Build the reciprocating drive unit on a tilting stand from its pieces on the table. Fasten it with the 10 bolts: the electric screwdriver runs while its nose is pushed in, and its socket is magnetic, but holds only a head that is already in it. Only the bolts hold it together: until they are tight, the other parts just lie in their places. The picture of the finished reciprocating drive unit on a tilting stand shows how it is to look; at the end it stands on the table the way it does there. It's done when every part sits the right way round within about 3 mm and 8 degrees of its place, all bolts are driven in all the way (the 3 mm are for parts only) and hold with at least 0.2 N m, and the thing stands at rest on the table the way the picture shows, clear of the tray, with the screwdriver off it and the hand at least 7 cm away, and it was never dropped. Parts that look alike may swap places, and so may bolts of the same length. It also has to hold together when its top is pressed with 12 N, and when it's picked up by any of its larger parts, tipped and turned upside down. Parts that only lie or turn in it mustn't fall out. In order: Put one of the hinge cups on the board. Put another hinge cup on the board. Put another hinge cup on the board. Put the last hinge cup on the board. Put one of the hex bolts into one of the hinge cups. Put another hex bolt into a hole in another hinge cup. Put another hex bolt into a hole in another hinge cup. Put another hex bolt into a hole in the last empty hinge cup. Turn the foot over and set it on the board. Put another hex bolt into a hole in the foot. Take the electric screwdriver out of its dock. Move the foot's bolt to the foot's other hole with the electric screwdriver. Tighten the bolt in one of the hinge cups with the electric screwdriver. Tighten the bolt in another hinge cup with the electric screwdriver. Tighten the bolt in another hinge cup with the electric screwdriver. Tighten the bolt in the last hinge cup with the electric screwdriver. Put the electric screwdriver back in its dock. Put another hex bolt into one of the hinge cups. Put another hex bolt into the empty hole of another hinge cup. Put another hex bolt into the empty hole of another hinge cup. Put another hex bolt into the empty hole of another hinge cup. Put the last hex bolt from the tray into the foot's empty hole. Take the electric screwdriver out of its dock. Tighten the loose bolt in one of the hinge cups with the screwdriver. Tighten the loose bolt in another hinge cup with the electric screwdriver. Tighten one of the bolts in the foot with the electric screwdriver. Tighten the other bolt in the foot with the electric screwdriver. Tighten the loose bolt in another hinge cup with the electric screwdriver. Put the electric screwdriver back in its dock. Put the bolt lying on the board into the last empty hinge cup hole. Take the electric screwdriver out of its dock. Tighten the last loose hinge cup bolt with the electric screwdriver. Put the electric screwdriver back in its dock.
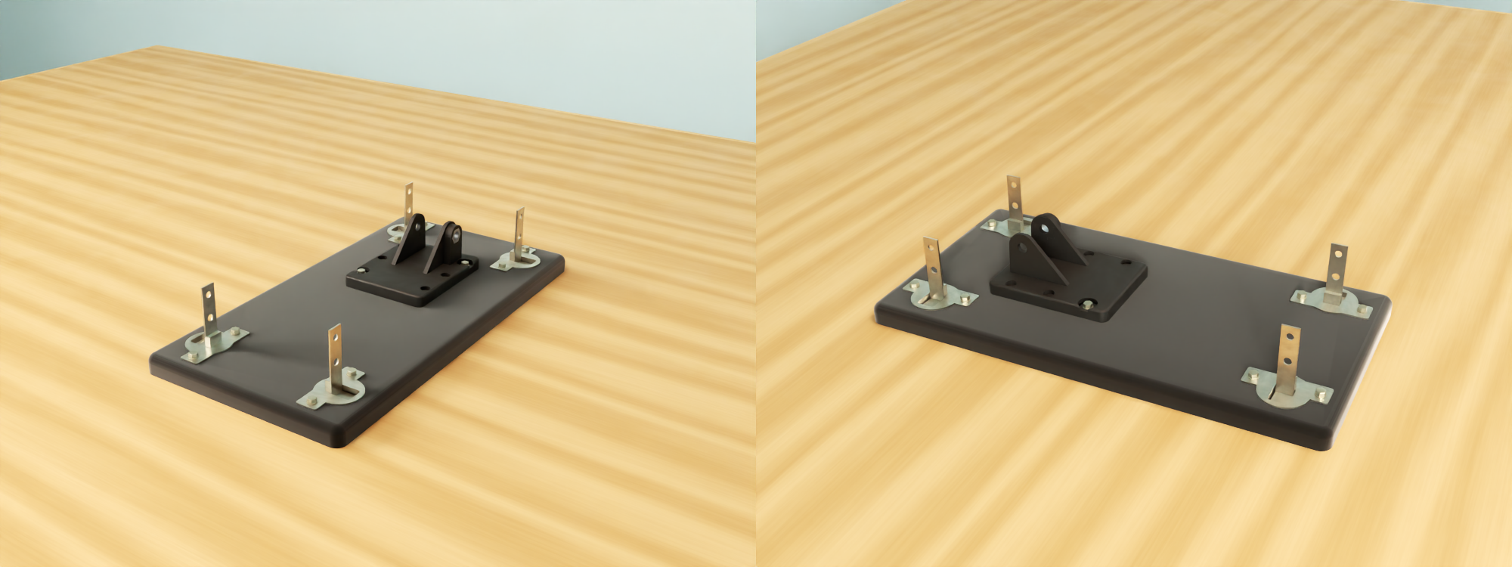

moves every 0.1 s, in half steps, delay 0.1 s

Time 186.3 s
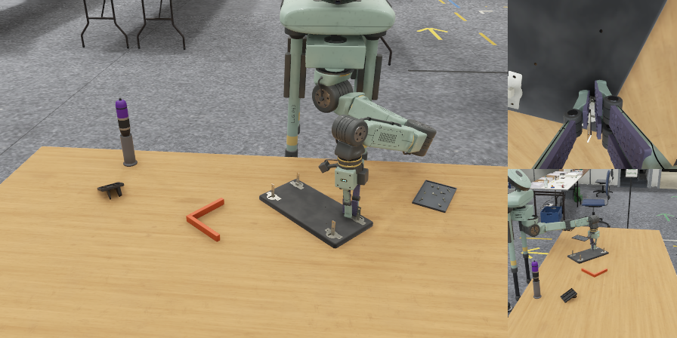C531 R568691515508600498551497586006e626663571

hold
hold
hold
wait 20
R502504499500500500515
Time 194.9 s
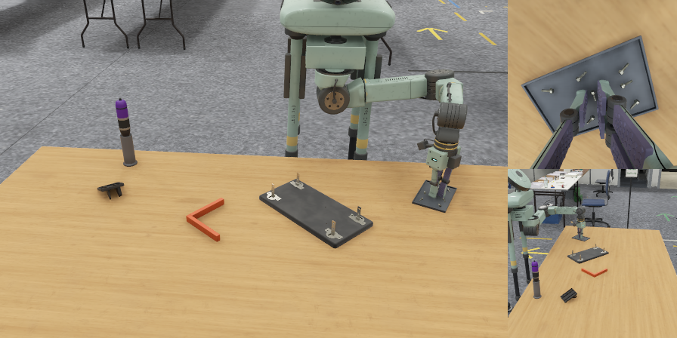C531 R638694544500600500582500558007e661642631

R500502500
hold
hold
hold
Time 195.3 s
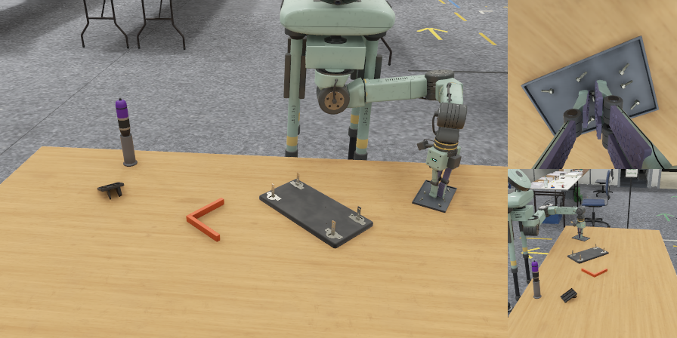C531 R638694544500600500582500558006e661642631

hold
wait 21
R500500500
R500496500
R502488500
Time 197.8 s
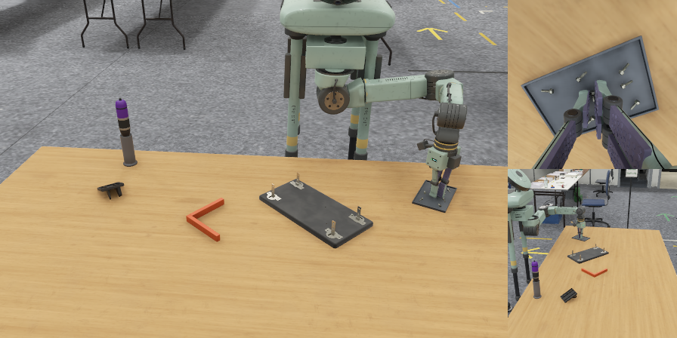C531 R638693544500600500582500558006e661642631

R500472498
R492458498500502500500e495474495
R470452497500508500500
R447452497500514500500
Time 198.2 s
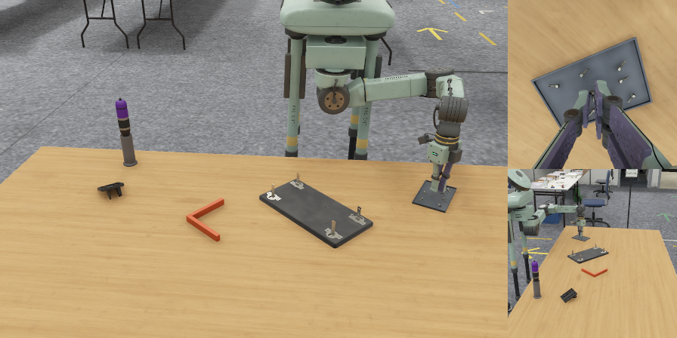C531 R636686544500600500583500556006e660638630

R423460495502520500500
R407468494502524500500e489478460
R399472492500528500500
R393468490500528502500e482476448
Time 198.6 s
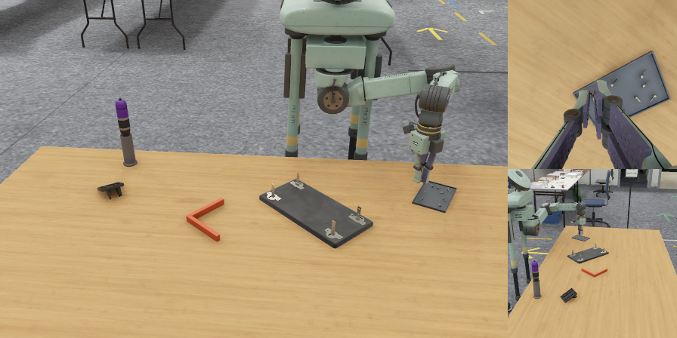C531 R618679543501600500591499542006e657633623

R389468491500528502500
R388470493500528502500
R391476490500528500500e469478433
R392484486502528500500
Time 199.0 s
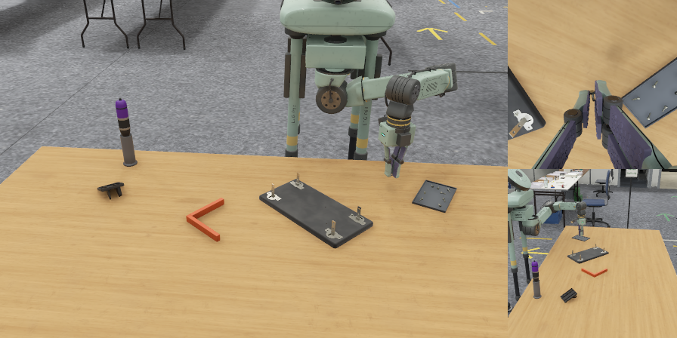C531 R593672541501600500598499521006e652629610

R392492488502528500500
R391496492500528502500e458488430
R390502494500526502500
R388506495500526502500
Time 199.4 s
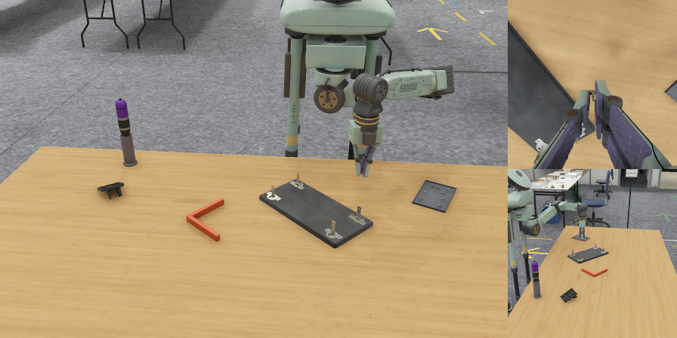C531 R573672540501600501600499504006e643626595

R386506495500528502500e440494427
R384502494500528502500
R386500493500526502500
R387500491500526502500e422492433
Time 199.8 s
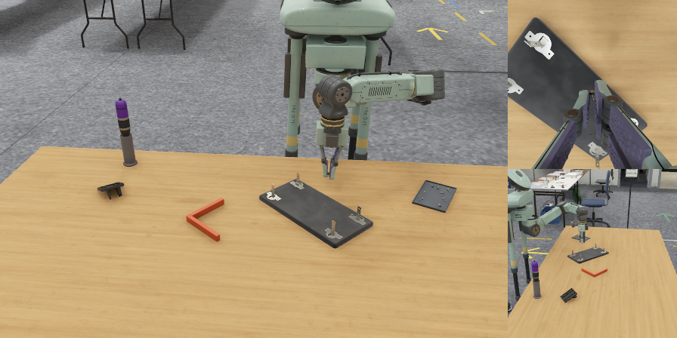C531 R546673539500600501598500482006e628625579

R391500492498528500500
R390498494498528500500
R389500491500528502500e410500447
R389504491500528502500
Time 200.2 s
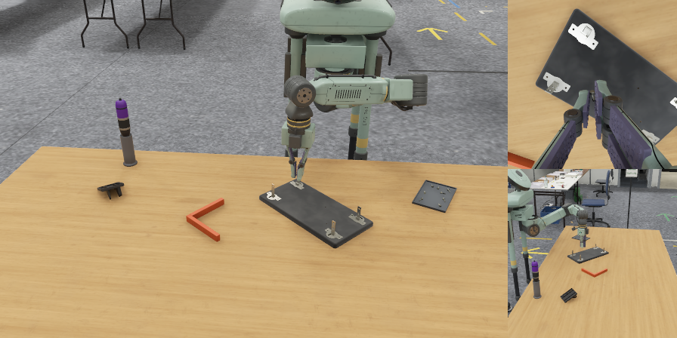C531 R527672537501600501594500465006e611624567

R386510493500528502500
R386518495498528501500e402510462
R392522494498526501500
R395524493498528501500
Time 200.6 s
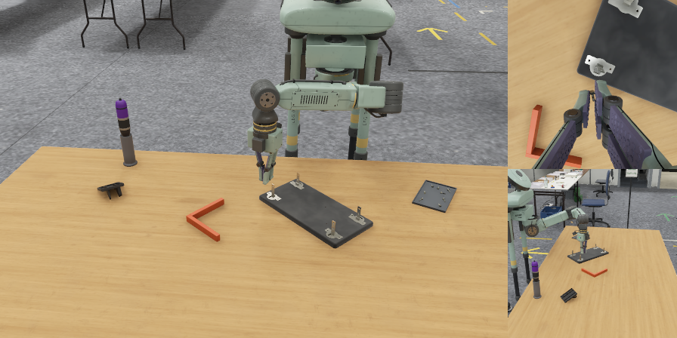C531 R501676536501600501584500446006e590625559

R398528487500528502500e404520480
R399530485500526502500
R400528488500526502500
R410526490498524501500
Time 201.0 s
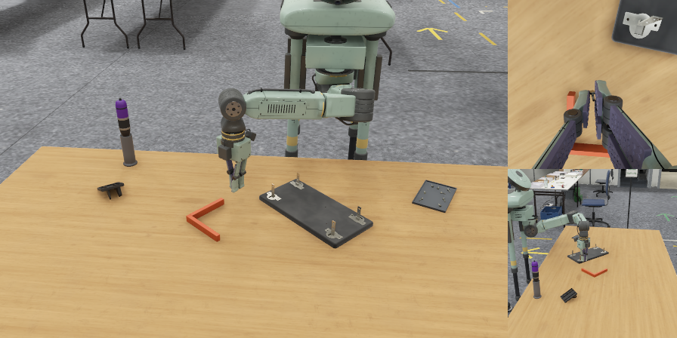C531 R483681534501600501574500432006e569630556

R434530494498518501500e436516499
R462532495
R486528497500504502500
R496518499
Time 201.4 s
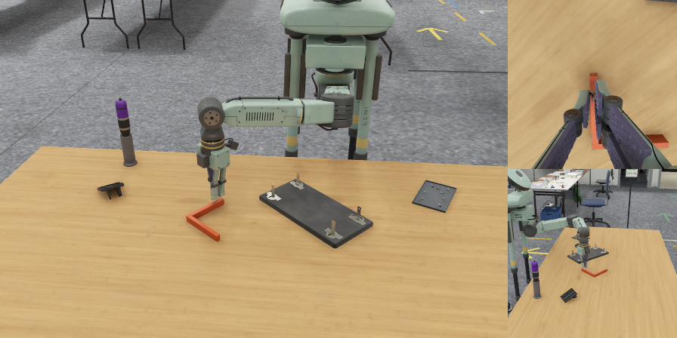C531 R473687534500600501567500426006e560634556

R500508500500500500500
hold
hold
hold
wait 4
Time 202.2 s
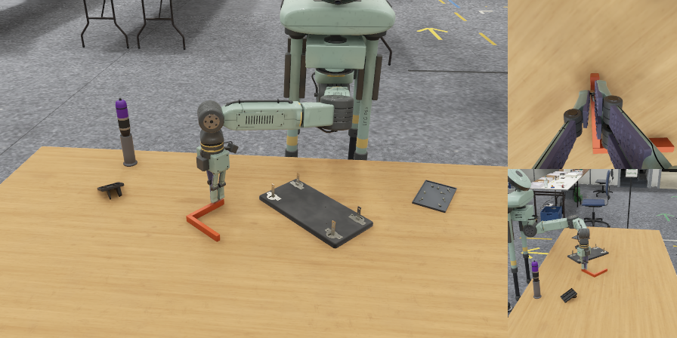C531 R473688534500600501567500426006e560634556

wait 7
R502502500500502500500
R502504500500504500500
R501508502500508500500
R501510502500508500500
R501508502500506500500
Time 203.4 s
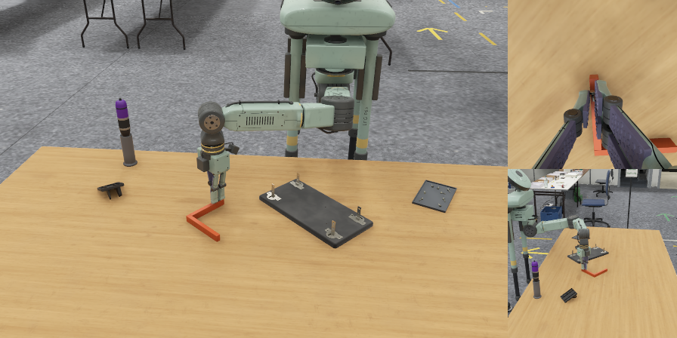C531 R473689534500600500564500423006e561635556

R501504502
hold
hold
hold
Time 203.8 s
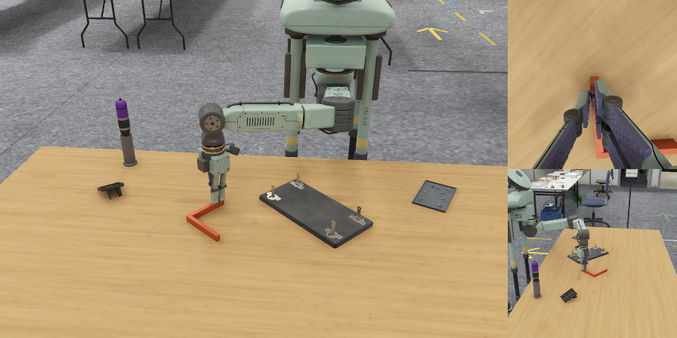C531 R474690534500600500563500423006e561635556

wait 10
R502502500500500500514
R500502500500500500506
hold
hold
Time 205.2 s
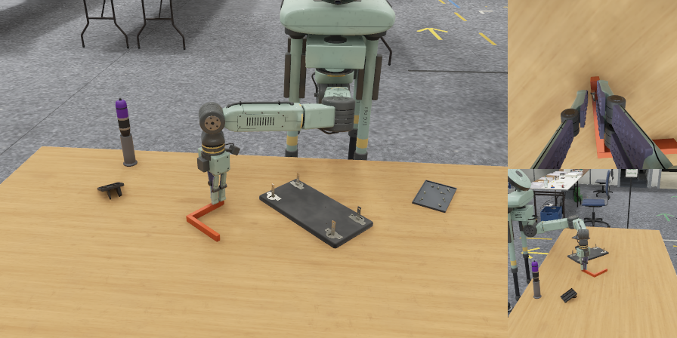C531 R473689535500600500563500423012e561635556

hold
R502498499
R502494499
R502482500500502500500
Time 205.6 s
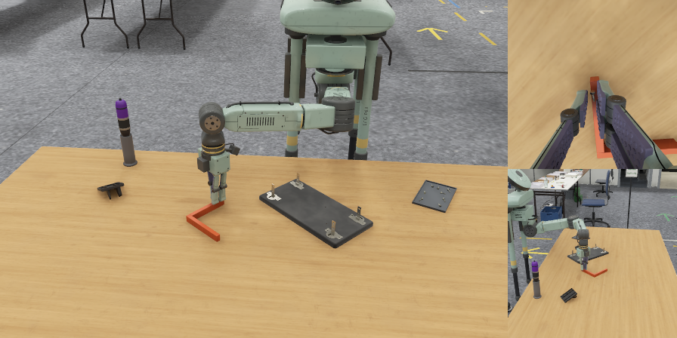C531 R474689534500600500563500423012e561635556

R500472502498504501504
R500470502495514505500e512480503
R502476500490528508500
R504488501483544510497
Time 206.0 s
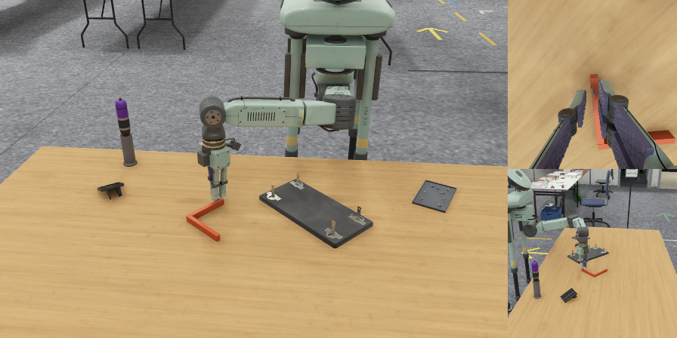C531 R474684535497600497555499416016e564632556

R505500503477556511500
R505504503473560510500e548500499
R503502505471560507500
R505502505470560505500
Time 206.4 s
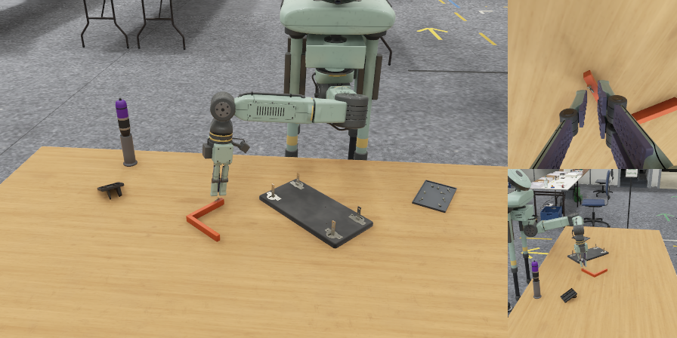C531 R475684535487598484523487404013e573632556

R504502507468560503500e547500501
R505502505467560502500
R503502505465558500500
R505504505464556497500e539496508
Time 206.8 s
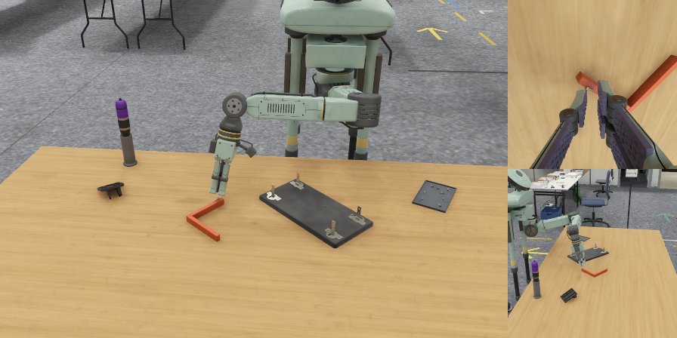C531 R476684536475592470482465408013e582633556

R504502507460554494500
R504502507459552492500
R505504505457552489500
R505504505455550489500e532484512
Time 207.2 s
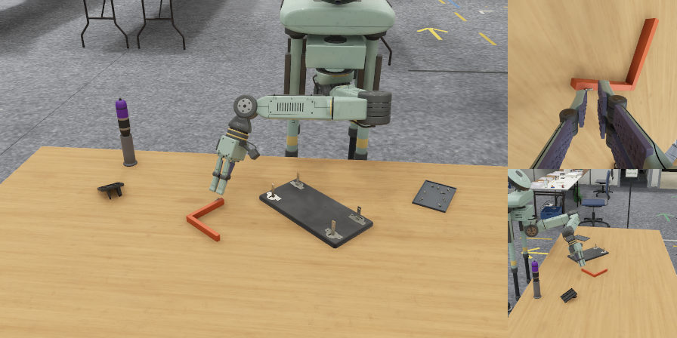C531 R476685538465583456449444435013e589631558

R505502505456548487500
R505500505452548484500
R507500504452544484500
R506500508451542482500e519496505
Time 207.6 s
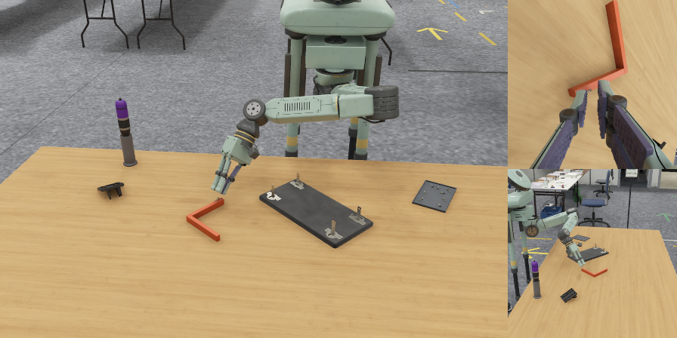C531 R478685539455570445427435477013e594627560

R504502507449540481500e516514500
R502502507446538478500
R505502505446534478500
R505500505446532476500e502498500
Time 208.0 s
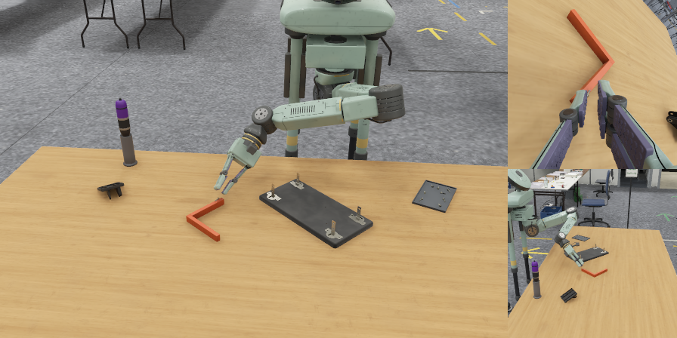C531 R479685540446554435419446522013e596627561

R505502505447528474500e503518495
R507502504443526474500
R507502506443524474500
R503504503450518477500e489512493
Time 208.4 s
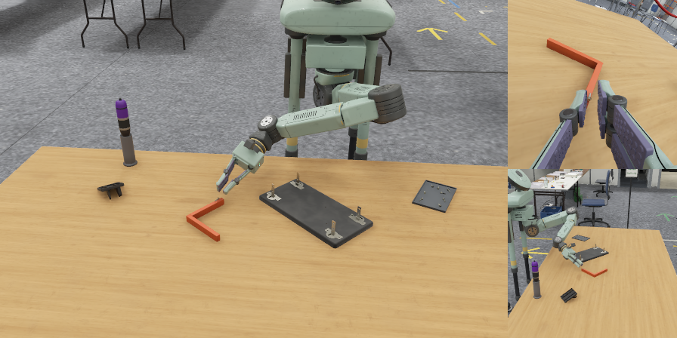C531 R480686541441537428420476554013e596628560

R500512500459514482500e493532488
R495520495476508488500
R493520494
R493516494
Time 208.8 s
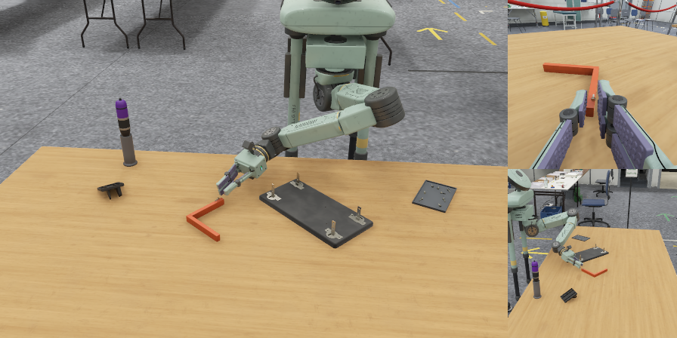C531 R479689541438526426424500564013e594633558

R495510497
hold
hold
hold
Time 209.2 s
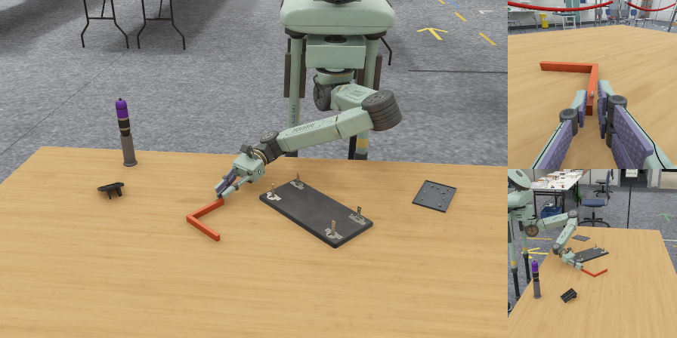C531 R479690540438526426423500564013e593634558

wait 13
R499500498
R496500493498502500500
R494500490
R495502488500502500500
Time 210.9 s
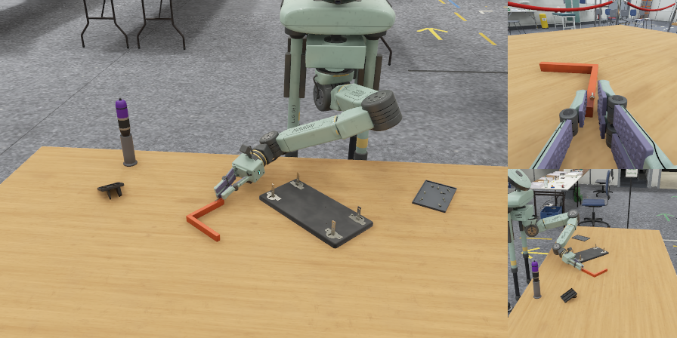C531 R478690539437526426424500565013e593634558

R494502490
hold
R498502500
R498502500
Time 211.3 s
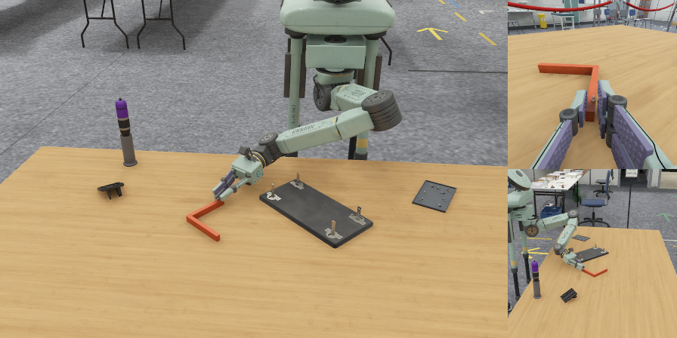C531 R477691538437526427424500565013e593634558

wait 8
R498500500
hold
hold
R498502500
hold
hold
hold
hold
hold
hold
R500502500500502500487
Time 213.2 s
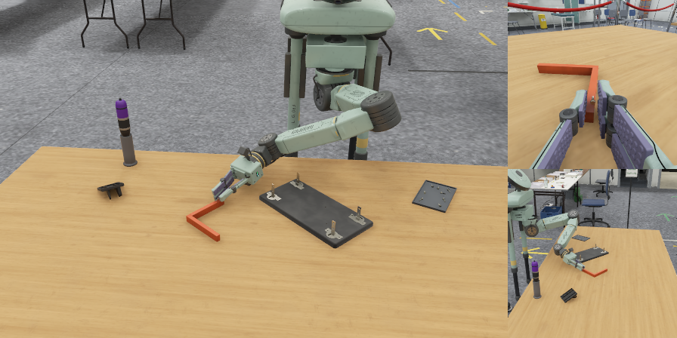C531 R477691538437526427424500565013e592634557

hold
hold
hold
hold
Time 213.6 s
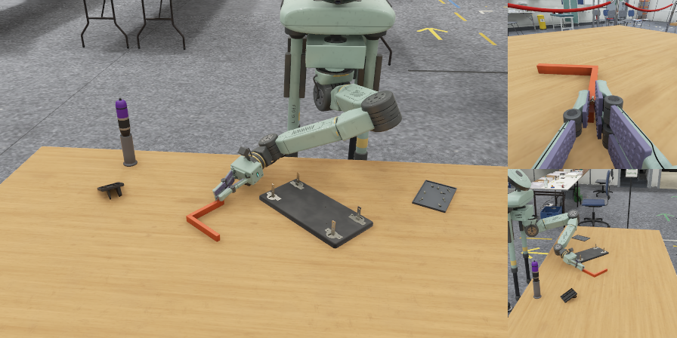C531 R477691538437525427425500566006e593634558

hold
hold
hold
hold
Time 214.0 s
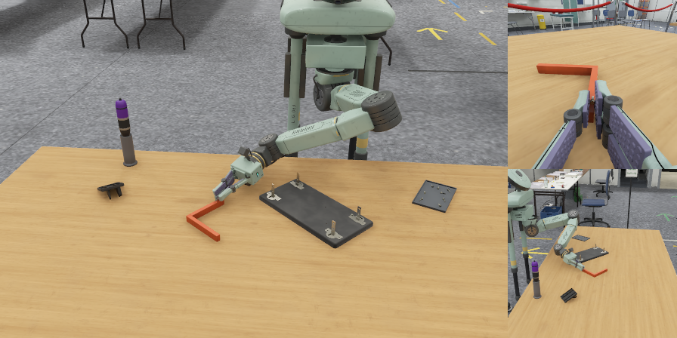C531 R477691538436525427425500566006e593634558

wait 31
R498498500
R498496501
R500486500
R502472499502498500500
R507466496509496506500
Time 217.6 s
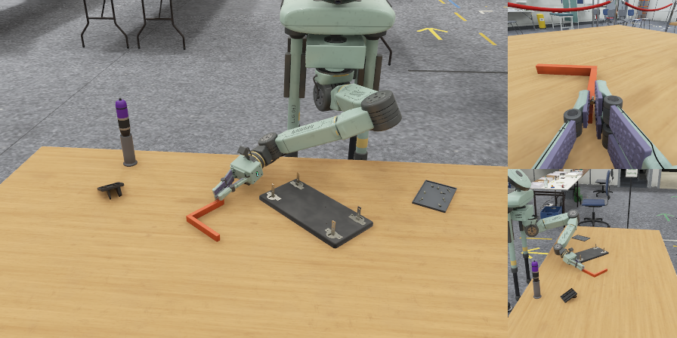C531 R477689538437526427425500566006e593632558

R512468493519492513500
R522476487532488522500
R532484485544482531500
R537492484549478537500
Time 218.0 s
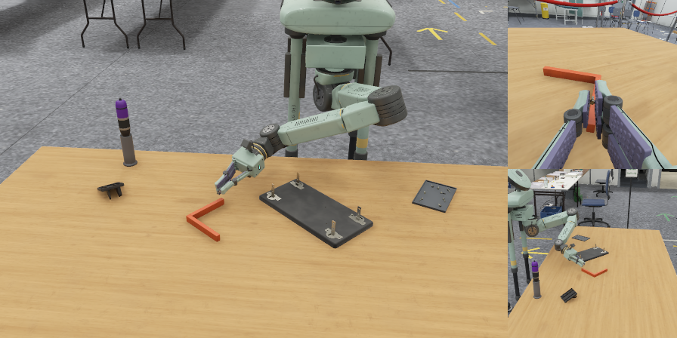C531 R481683536439533428421476556006e602633561

R535496482551474537500
R533496481551474535500
R533496481551472535500
R534494480551468535500
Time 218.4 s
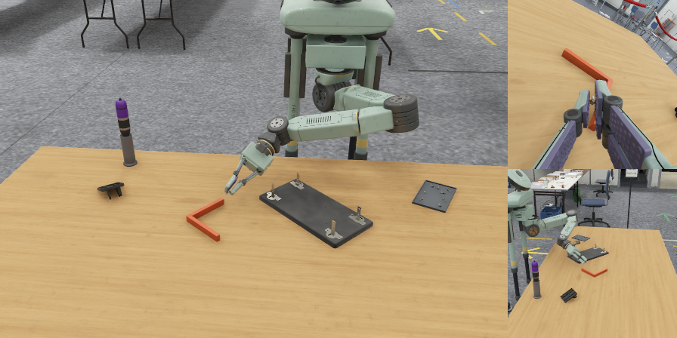C531 R487682532442542430423444530006e612641563

R533496481547468534500
R535498482548466532500e528532513
R536498480548464532500
R534496480546462532500
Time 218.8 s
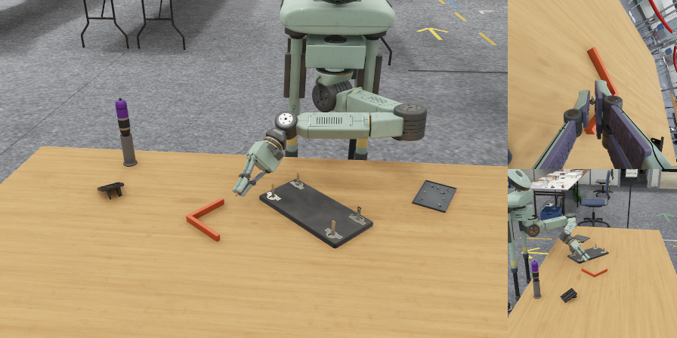C531 R495681528447554435440422484006e618649566

R533496481546462532500
R535498482544460529500
R538498480544458529500
R538498480543456527500e505520503
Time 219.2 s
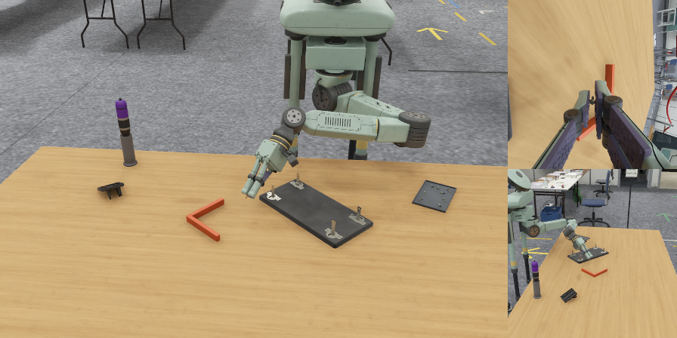C531 R503680524452564439467423445006e621656567

R536496480543454527500
R534496480541452527500
R533496481539452526500
R535496482539450524500
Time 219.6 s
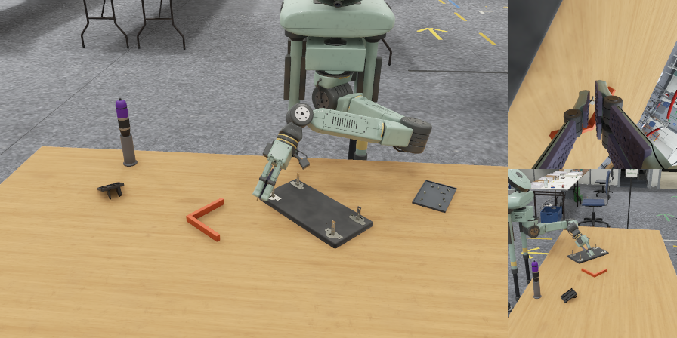C531 R509680520458572444499438421006e621660567

R535494482538450522500e496504499
R536494480536448521500
R535496482534446521500
R537500484536444521500e495504497
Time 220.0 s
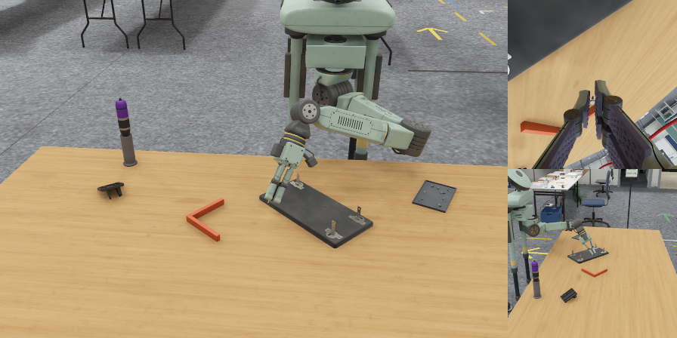C531 R517678516466581452542467415005e620661567

R537496484535444519500
R539494483533442518500
R539496483531442516500
R542496481529440515500e495490497
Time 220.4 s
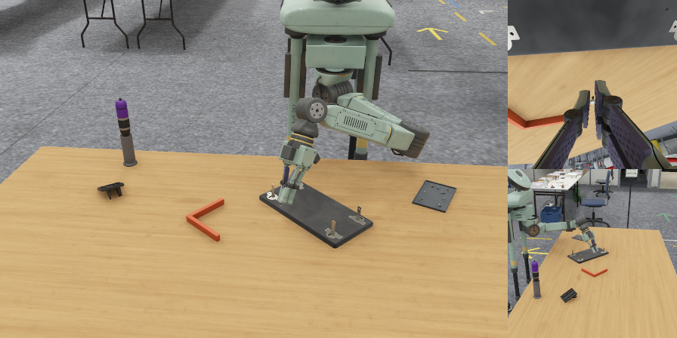C531 R524678513472586458573491432005e619662566

R539496483528440513500
R537494482528440513500
R533496483526440511500
R533496483525438508500e492478492
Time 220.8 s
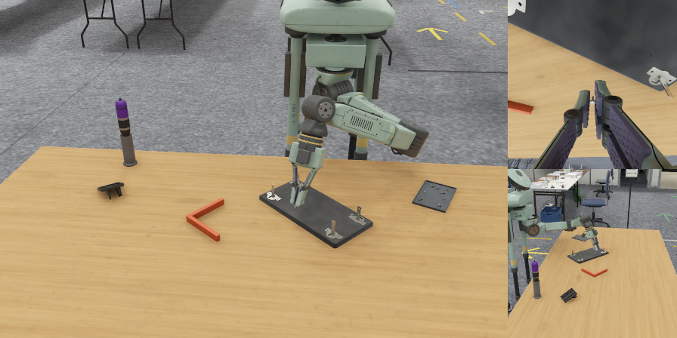C531 R533677509480593468596511474005e617660565

R533494483523438508500e500454498
R533492481521436507500e502448500
R535490482519434507500e503438503
R535498482519434505500e498454501
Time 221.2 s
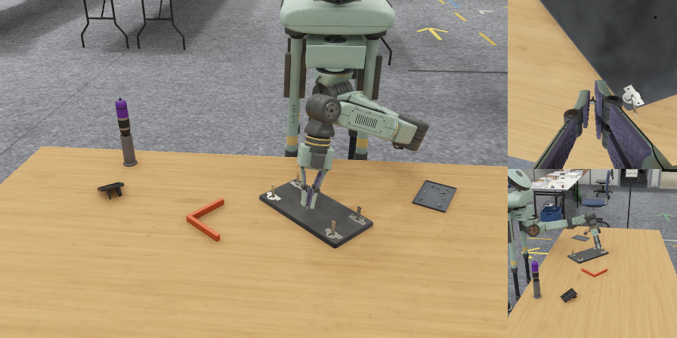C531 R539675506488596475598516515005e617650565

R535500482518436502500e495454503
R533502483516438502500e491456502
R535504484515440499500e491468504
R530514487510450500500
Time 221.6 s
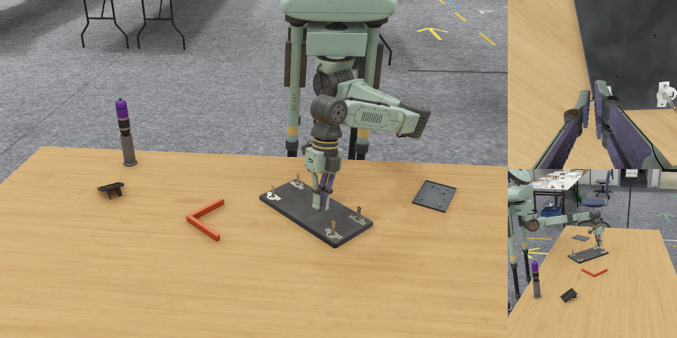C531 R546675502496598483580513558005e617642565

R516528492506466499500
R507538496504482499500
R504536499e501514504
R504530501
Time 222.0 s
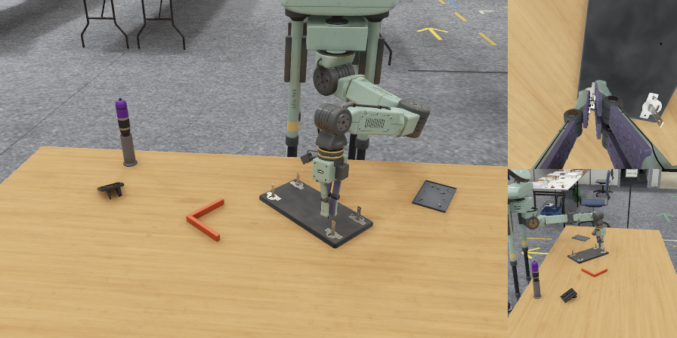C531 R549682500499599488566509575005e616645565

R502520500
R500512500
hold
hold
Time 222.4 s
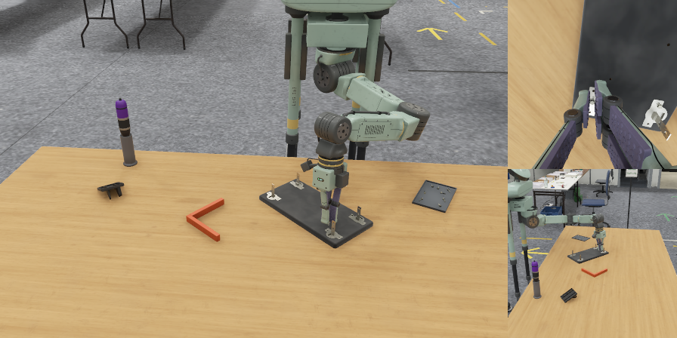C531 R550685500499599488566510575005e616646565

hold
hold
hold
hold
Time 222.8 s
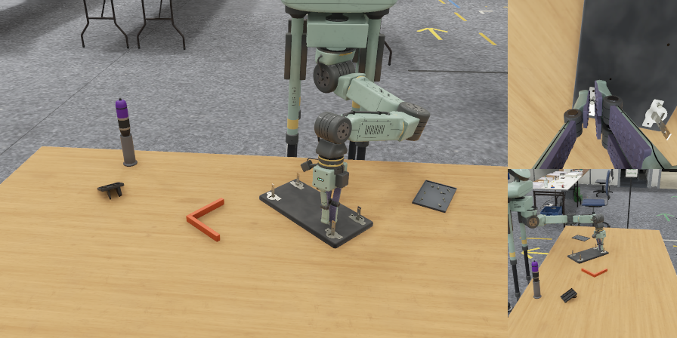C531 R550685500499599488566510575005e617646565

hold
hold
hold
hold
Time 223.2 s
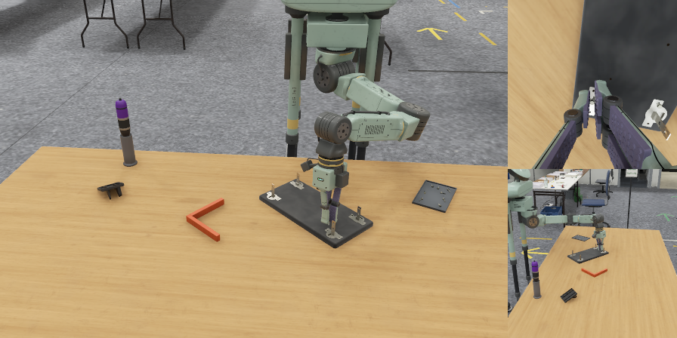C531 R550685500499599488566510574005e617646565

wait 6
R500496500
R500488500
R500474500
R504458501e504460499
